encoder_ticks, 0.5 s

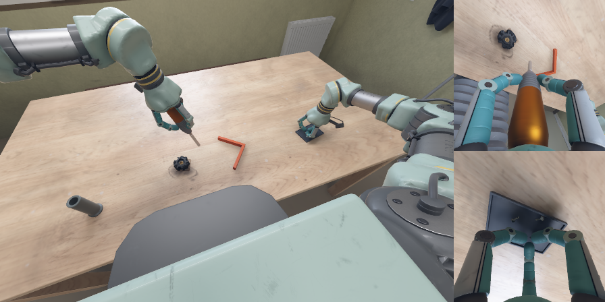R joints 60 72 -76 76 -118 81 68, 461 -561 768, 9 1 -100, -5 100 1, 9, tips 0 -12 133, 11 6 132, -11 6 132. L joints 107 19 -100 99 -96 84 31, 475 -13 995, 0 -23 -97, 93 -35 8, 29, tips 0 23 146, 20 -10 145, -20 -11 145. Torso joints 328. Base. Camera 94 -26 1352, 54 -19 -82, -33 -94 0
2736,2862,1178,2918,700,2969,2825,9,0,-12,133,11,6,132,-11,6,132,3262,2266,915,3170,956,2998,2402,29,0,23,146,20,-10,145,-20,-11,145,328,0,0,2048

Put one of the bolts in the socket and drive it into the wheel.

2726,2856,1179,2907,704,2956,2825,9,0,-12,133,11,6,133,-11,6,133,3263,2265,915,3169,957,2999,2401,14,1,-2,133,-6,12,124,3,5,129,328,0,0,2048
